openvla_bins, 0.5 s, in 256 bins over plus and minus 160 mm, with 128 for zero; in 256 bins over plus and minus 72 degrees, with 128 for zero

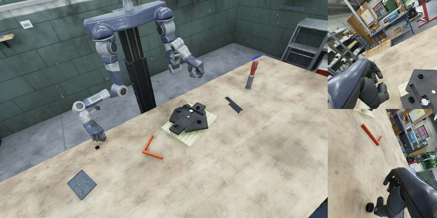R -398 197 983, 2 90 45, 84 22 -49, 20, tips 17 22 106, 17 71 108, 6 43 74, -10 40 66, -22 39 59. L 205 -189 968, 27 85 46, -69 -17 71, 6, tips 18 -32 107, 18 -62 108, 6 -43 74, -10 -40 66, -21 -39 59. Base. Camera 829, -12 -72 -68

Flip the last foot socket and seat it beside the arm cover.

103 151 142 126 116 125 53 128 128 128 128 128 128 128 128 128 128 128 128 128 128 128 154 109 146 126 129 127 15 128 128 128 128 128 128 128 128 128 128 128 128 128 128 128 128 128 128
